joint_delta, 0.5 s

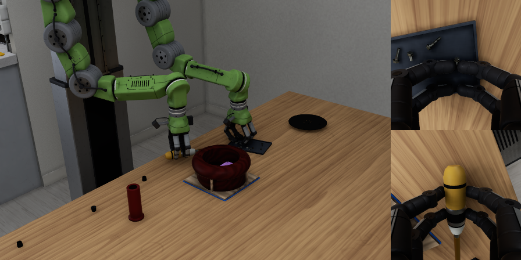R joints -38 0 7 86 38 -114 -75, 368 23 39, 0 -1 -100, -87 50 -1, 22, tips 19 -19 145, 18 19 145, -18 19 145, -18 -19 145. L joints 10 -1 9 77 28 -103 26, 434 282 1, -1 8 -100, -100 -7 0, 2, tips 18 9 130, 18 -9 130, -18 -9 131, -18 9 131. Torso joints 814. Base. Camera 1526 -1045 883, -64 64 -43, 72 69 -4

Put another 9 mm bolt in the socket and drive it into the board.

R501501500500501499500486t500526488i500461477m500460475r500541475 L500506496492496507497498t500496498i500506497m500508497r500492497 B500500500
